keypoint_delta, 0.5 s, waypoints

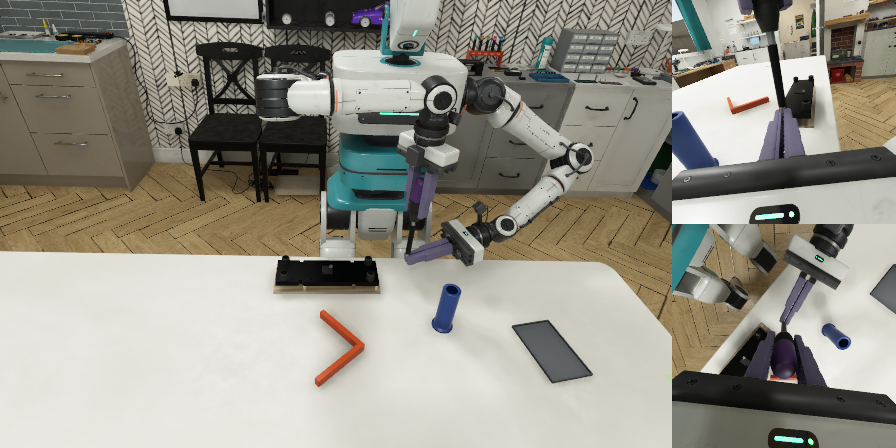R 202 493 758, 0 100 0, 58 0 -82, 31. L 210 641 759, -94 18 -29, -29 0 96, 3. Base. Camera 718, 2 58 81, 100 -4 0

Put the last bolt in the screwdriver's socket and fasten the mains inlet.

R500500499521501498479501501 L500499500501500496498500504 B500500500
